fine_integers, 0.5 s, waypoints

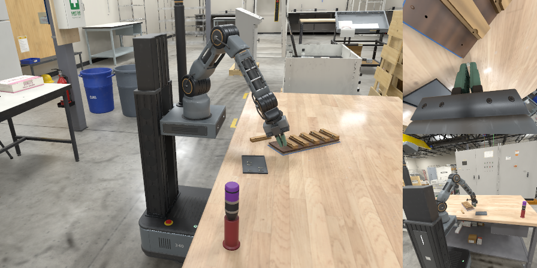R 496 -251 62, 40 0 -92, 92 0 40, 6. Base. Camera 471 -1516 616, -23 89 -38, 97 24 -3
49649,-25058,6176,19882,19949,4141,597,0,0,0

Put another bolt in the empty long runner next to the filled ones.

53836,-20042,6612,26674,14675,4817,81,2,0,5
